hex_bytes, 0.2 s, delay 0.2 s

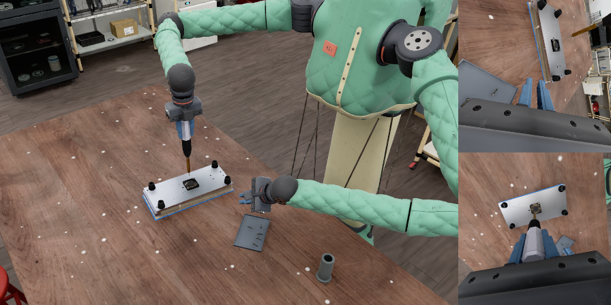R -147 770 1079, 0 100 0, 89 0 45, 29. L 48 948 945, -57 66 49, 4 -57 82, 12. Base. Camera 1061, 0 62 78, 100 0 0

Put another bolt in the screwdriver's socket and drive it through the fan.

85C7D18AB800800800D3E75E773811A0B7514F5E4A800800800
